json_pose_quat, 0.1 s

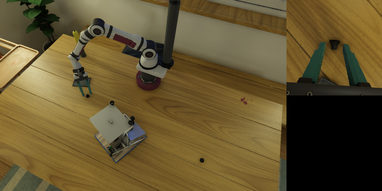R 275 -320 20, 36 36 -86, 70 -71 0, 38. Camera 768 315 1054, -51 -23 -83, -41 91 -1
{"arm": {"position": [0.275, -0.320, 0.020], "rotation": [0.101, -0.892, -0.367, -0.244], "gripper": 0.038}}

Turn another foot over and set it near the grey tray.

{"arm": {"position": [0.277, -0.319, 0.021], "rotation": [0.083, -0.903, -0.372, -0.198]}}
